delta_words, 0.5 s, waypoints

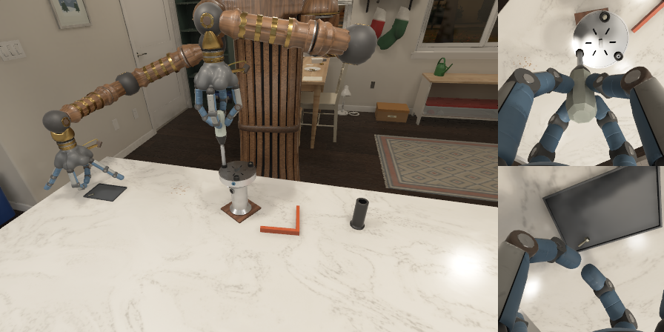R -706 617 887, 0 100 0, 18 0 -98, 8, tips 0 -14 163, 143 0 160, 0 14 163, -143 0 160. L -107 320 792, 0 100 -2, 98 0 -19, 27, tips 0 22 178, 22 -3 176, -5 -24 178, -24 3 178. Base. Camera 1434, -2 53 85, 100 5 0

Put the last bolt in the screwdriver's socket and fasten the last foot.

R right 0t500500500i503500497m500500500r496500496 L down 8 away 1 tipaway 0 close 15t501477486i470501481m502532480r532500481 B500500500
